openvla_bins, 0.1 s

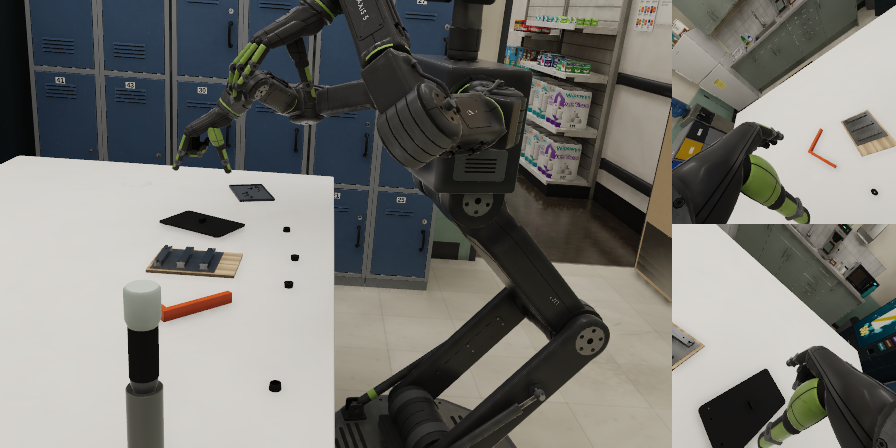R -304 -129 1486, -7 95 31, -100 -6 -5, 71, tips 15 -12 123, 15 104 124, 6 44 75, -10 40 71, -22 39 63. L -96 -203 1032, -7 95 31, 98 0 22, 96, tips 15 12 123, 21 -106 124, 4 -106 125, -13 -107 122, -28 -104 102. Base. Camera 507, 7 -95 -31

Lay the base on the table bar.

128 128 128 128 128 128 189 128 128 128 128 128 128 128 128 128 128 128 128 128 128 126 128 128 128 128 128 128 255 128 128 128 128 128 128 128 128 128 128 128 128 128 128 128 128 128 128
